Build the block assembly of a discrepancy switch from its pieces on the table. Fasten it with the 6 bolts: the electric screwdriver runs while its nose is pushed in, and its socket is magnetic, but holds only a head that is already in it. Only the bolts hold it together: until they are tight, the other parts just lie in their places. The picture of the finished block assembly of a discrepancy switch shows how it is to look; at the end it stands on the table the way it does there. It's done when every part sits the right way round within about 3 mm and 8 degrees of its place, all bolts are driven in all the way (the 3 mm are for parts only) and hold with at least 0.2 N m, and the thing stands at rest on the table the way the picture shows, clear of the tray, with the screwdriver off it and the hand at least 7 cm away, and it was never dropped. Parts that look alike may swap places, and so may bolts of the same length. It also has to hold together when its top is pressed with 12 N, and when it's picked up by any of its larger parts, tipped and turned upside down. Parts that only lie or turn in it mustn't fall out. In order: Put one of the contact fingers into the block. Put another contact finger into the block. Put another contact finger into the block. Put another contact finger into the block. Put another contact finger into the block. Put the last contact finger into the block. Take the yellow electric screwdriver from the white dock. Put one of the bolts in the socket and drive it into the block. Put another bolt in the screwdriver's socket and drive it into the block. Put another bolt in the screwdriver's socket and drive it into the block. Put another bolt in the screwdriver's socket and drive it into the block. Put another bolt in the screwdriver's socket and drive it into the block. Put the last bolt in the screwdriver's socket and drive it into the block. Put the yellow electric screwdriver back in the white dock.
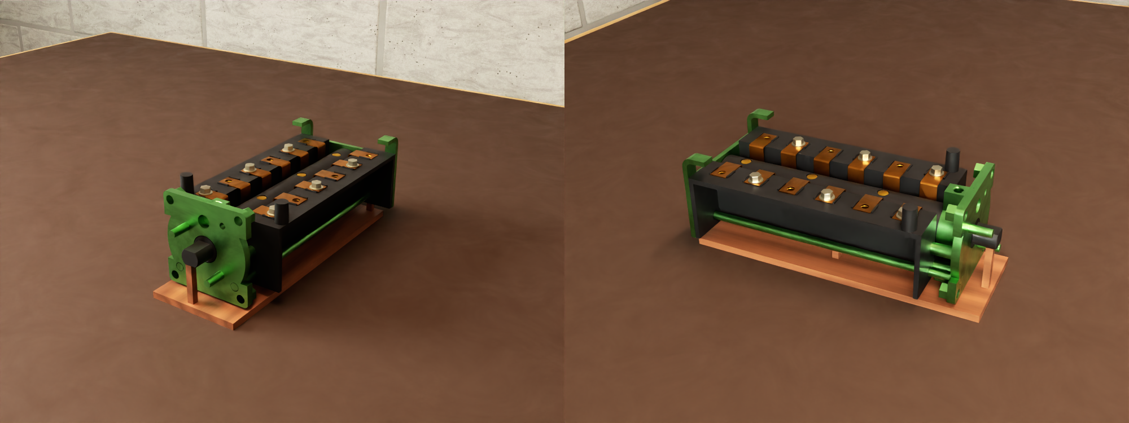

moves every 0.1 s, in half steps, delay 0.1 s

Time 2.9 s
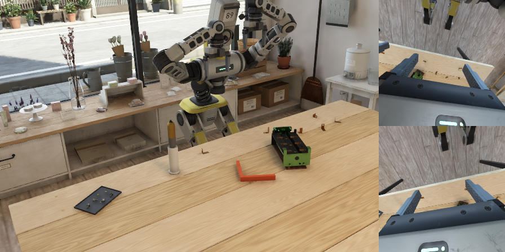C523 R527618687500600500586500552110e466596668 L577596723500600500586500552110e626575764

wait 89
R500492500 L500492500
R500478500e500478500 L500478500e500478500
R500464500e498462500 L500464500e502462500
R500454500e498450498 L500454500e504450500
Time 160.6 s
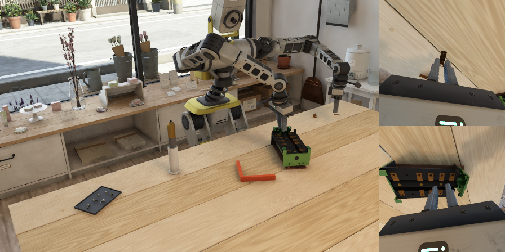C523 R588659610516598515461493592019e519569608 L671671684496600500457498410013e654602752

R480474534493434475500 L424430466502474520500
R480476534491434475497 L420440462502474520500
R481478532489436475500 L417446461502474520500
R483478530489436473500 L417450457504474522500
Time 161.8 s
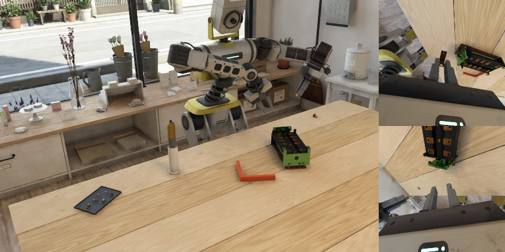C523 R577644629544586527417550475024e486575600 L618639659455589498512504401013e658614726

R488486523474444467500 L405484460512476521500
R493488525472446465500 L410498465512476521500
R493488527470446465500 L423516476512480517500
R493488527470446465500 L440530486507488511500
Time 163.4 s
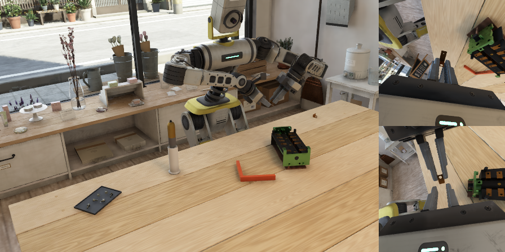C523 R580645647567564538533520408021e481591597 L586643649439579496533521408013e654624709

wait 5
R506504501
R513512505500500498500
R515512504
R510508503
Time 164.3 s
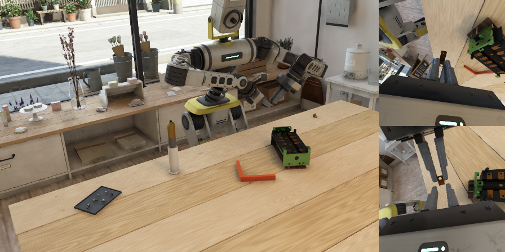C523 R582646648567564538533520408021e482591596 L586643649439579496533521408013e654624709

R506504501
hold
hold
hold
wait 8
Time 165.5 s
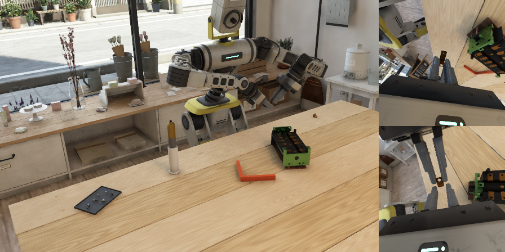C523 R583647648567564538533520408021e484592596 L586643649439579496533521408013e654624709

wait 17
R498500498
hold
hold
hold
hold
hold
hold
hold
hold
hold
hold
R500500500500500500479
hold
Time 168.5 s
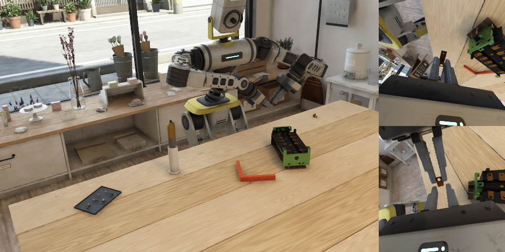C523 R583647648567564538533520408021e484592596 L586643649439579496533521408013e654624709

hold
hold
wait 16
L500500500500500500514
L500500500500500500511
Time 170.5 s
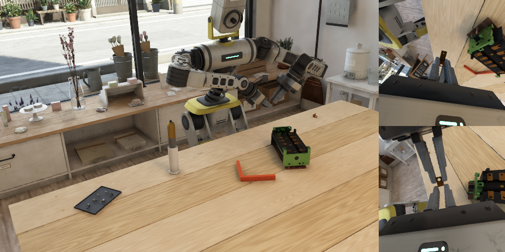C523 R583647648567564538533520408013e484592596 L586643649439579496533521408013e654624709

hold
hold
L502498500
L512486501
R498500498 L524470501500502500500
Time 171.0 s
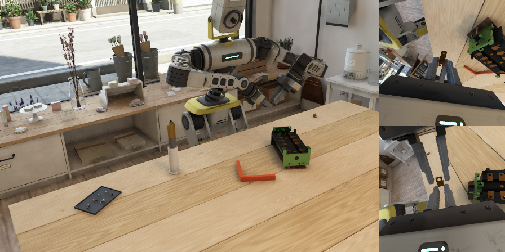C523 R583647648567564538533520408013e484592596 L586643649439579496533521408024e654624709

R487488493 L535460504494510497500
R474474487502504502500e464478506 L543460509485520494503
R471468475514516515500 L553472523475536489500
R478472464527532529500 L558488536466550484496
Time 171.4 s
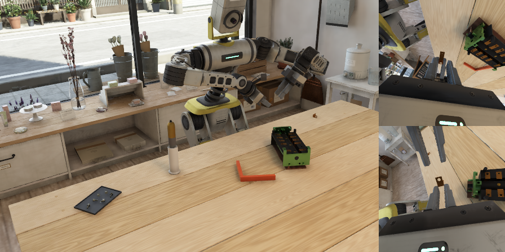C523 R580644646567564537532521407013e480590597 L593635650440580496526515405025e656620711

R488480459534542537500 L563502546464556482500
R493490456536546540500e498474502 L566510551466560482494
R499494456536548540500 L566516555468562481500
R505498455534550539500 L565520559468562481500
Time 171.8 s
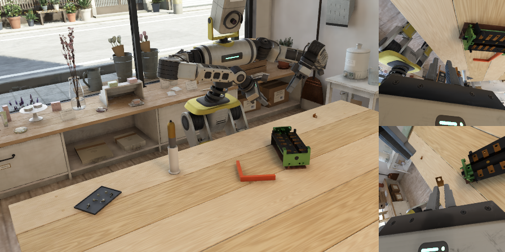C523 R576640638561571535496546411013e476585598 L607634659450586497486488402019e658617722

R507500457530552539500 L561522562470562481500
R509500455528552539500 L557520560472564481500
R511504455528554537500 L557524558474566483500
R513506454526556535500 L558526556476566482503
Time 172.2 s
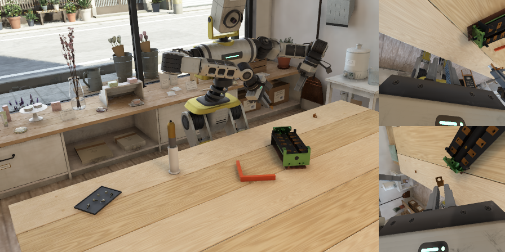C523 R577639630552579532456558431013e480580598 L619638670459591497447474419019e657609741

R515506456524558536500 L557528558478566482500
R517508456522558536500e545470509 L555532561480566482494
R517510454522560534500 L555534559482568482500
R517510454520562534500 L556536556484568482500
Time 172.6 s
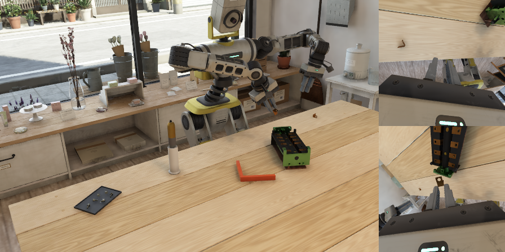C523 R581641619541587528416548476013e489575599 L633645685472596498410473465016e652592758

R517508452518562532500 L554538555486568483500
R515508452516562533500 L554542555488570483500
R517512454513562531500 L552544555490570483500
R521516455511564531500 L548546553492570483500
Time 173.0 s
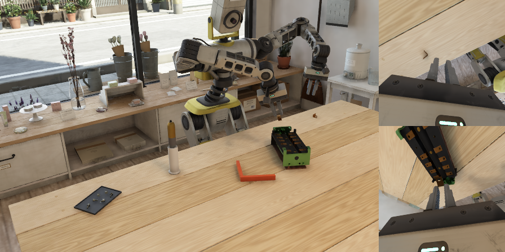C523 R584643608531592524406525524013e499571602 L645654697484599499403484517017e644579766

R522518457509566529500 L545550547496568482500
R520520462507566529500 L540554540498566484500
R518522462507566527500 L527556525499552488500
R518522460505566526500e554522514 L513556513499534492500
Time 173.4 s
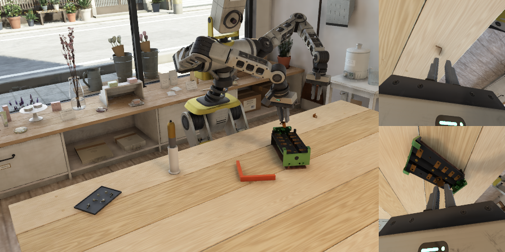C523 R588646600521596519422505563013e511571605 L654663706495600500419496559017e641575768

R518526460501566526500 L506548503500518496500
R516534466499566526500 L504534500
R513540474498562522500e545542511 L504518500
R508542481498554516500 L502506500
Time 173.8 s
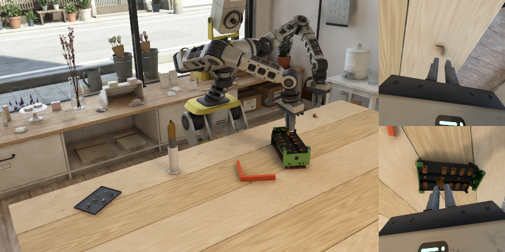C523 R593652591508599514469490594013e524576609 L657675709500600500434500575017e644578766

R503540488497534510500
R502532496498514504500
R500518500
hold
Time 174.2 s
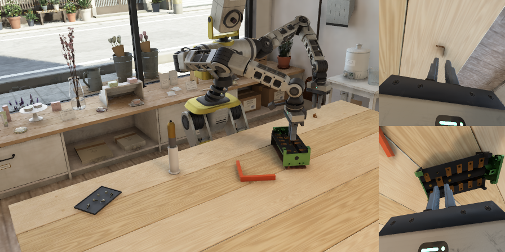C523 R594660588503599511496489599013e530584610 L657676708500600500434500575017e645578765

hold
R500500500
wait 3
R500504500500500502500
R498508498499500506500
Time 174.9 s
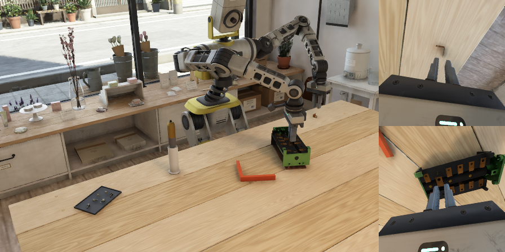C523 R594662588503599511496489599013e529584610 L657676709500600500434500575017e645578765

R496516498499500506500
R496522500
R498524500
R498524500
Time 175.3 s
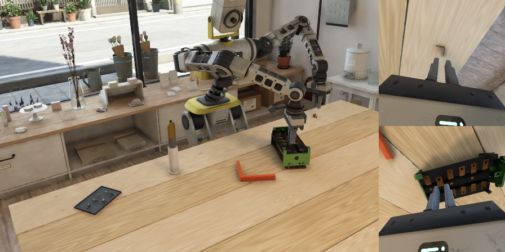C523 R593665588500599510497490599013e531586611 L657676709500600500434500575017e645578765

R498522500500500498500e493520493
R498518500501500494500
R498512498501500490500
R500506498501500488500
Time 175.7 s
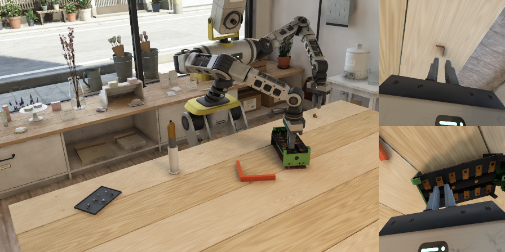C523 R592670588502599511497489599013e530590609 L657676709500600500434500575017e644579766

R500504500501500490500
R500504500
hold
R500504498
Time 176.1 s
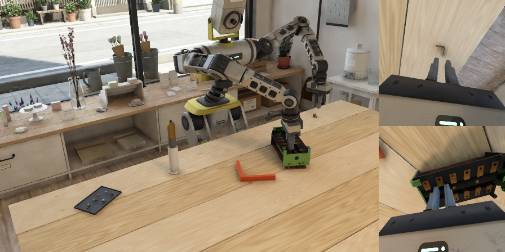C523 R593670588509599511496489599013e526589607 L657676709500600500434500575017e644579766

hold
hold
hold
hold
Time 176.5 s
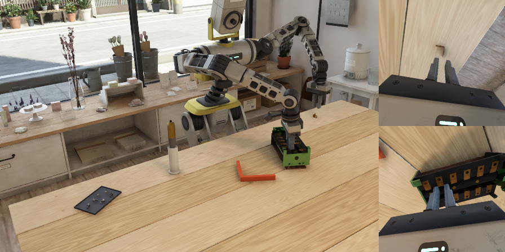C523 R593670588509599511496489599013e526589607 L657676709500600500434500575017e644579766

hold
hold
hold
R500504498500500500514
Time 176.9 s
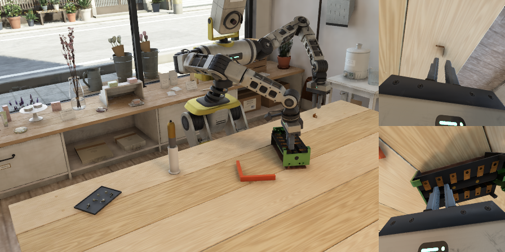C523 R593670588509599511496489599013e526589607 L657676709500600500434500575017e644579766

R500504498500500500506
hold
hold
hold
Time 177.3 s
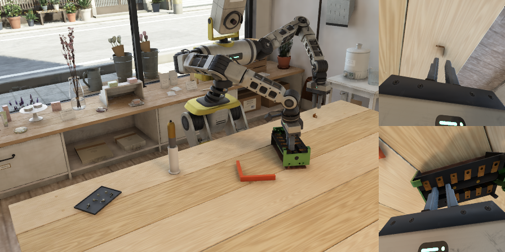C523 R593671587509599511496489599019e526589607 L657676708500600500434500575017e644579766

R498496500
R498490500
R498478498
R498470498
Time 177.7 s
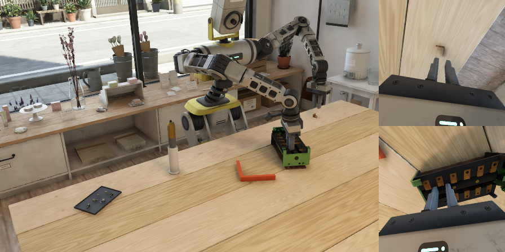C523 R592670587509599511496489599019e526589607 L657676708500600500434500575017e644579766

R500468500
R500470500
R502480500
hold
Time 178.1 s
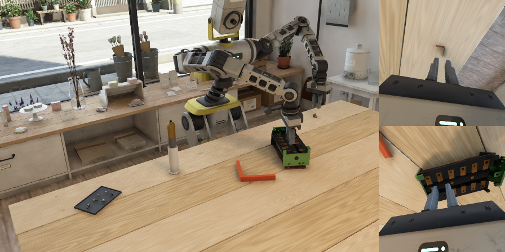C523 R592663587509599511496489599019e525585607 L657676709500600500434500575017e644579766

hold
hold
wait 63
L500506500
L498522502500496500500
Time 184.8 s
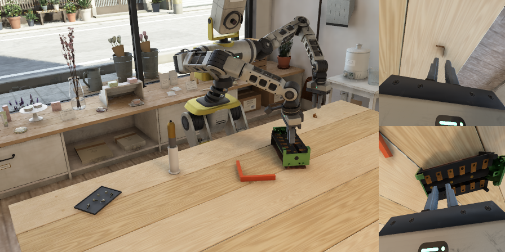C523 R592663587509599511496489599019e525585607 L657676709500600500434500575017e644579766

L496536504500492500500
L498540502
L500536500
L502528500
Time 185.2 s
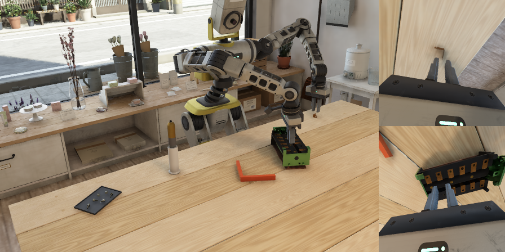C523 R592663587509599511496489599019e525585607 L657682709500600500432500573017e646582764

L502518500
hold
hold
L500500502500498500483
